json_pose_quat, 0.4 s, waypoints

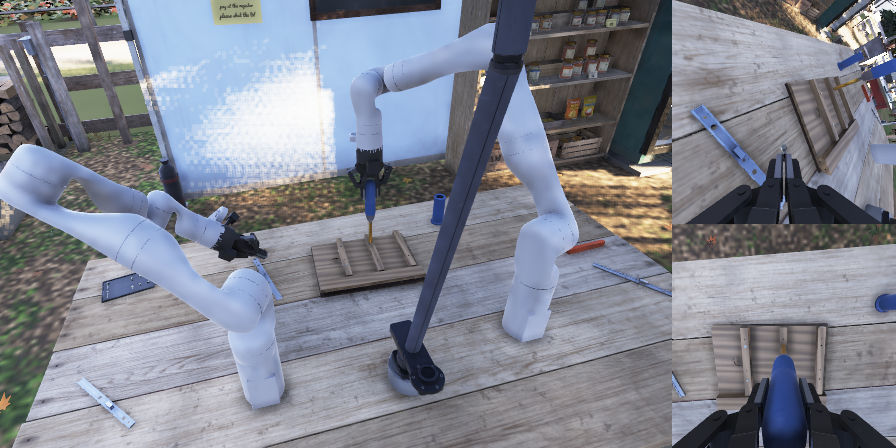R 483 -59 984, 0 -1 -100, -8 -100 1, 32. L 442 295 861, 11 -73 -67, -40 -65 64, 2. Camera -545 268 1596, 81 -17 -56, -24 -97 -5
{"right": {"position": [0.483, -0.059, 0.984], "rotation": [0.005, 0.999, -0.040, -0.001], "gripper": 0.032}, "left": {"position": [0.442, 0.295, 0.861], "rotation": [0.383, 0.899, -0.168, 0.130], "gripper": 0.002}}

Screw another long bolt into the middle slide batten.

{"right": {"position": [0.482, -0.059, 0.980], "rotation": [0.006, 0.999, -0.037, 0.000], "gripper": 0.022}, "left": {"position": [0.432, 0.236, 0.857], "rotation": [0.396, 0.801, -0.384, 0.234], "gripper": 0.000}}
